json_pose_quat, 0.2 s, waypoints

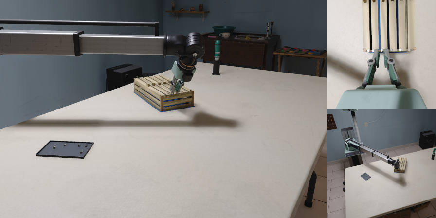R 768 611 98, -51 26 -82, 48 88 -2, 11. Base. Camera 1403 -390 449, -53 77 -35, 82 57 -1
{"arm": {"position": [0.768, 0.611, 0.098], "rotation": [0.293, -0.241, -0.923, -0.065], "gripper": 0.011}, "base": [0.000, 0.000, 0.000]}

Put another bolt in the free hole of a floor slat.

{"arm": {"position": [0.763, 0.581, 0.120], "rotation": [0.309, -0.256, -0.913, -0.075]}}
